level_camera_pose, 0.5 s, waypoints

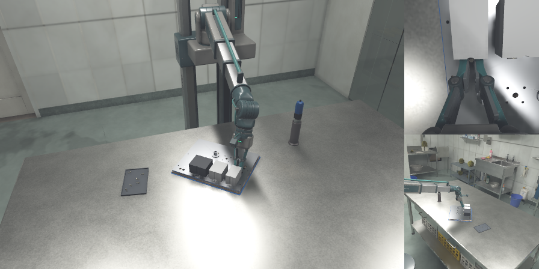R 112 789 918, -15 94 -31, -89 1 45, 6. Base. Camera 831, -2 57 82, 100 4 0
R528697479485594469411501545006 B500500500

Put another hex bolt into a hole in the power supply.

R528699479486594468410501544006
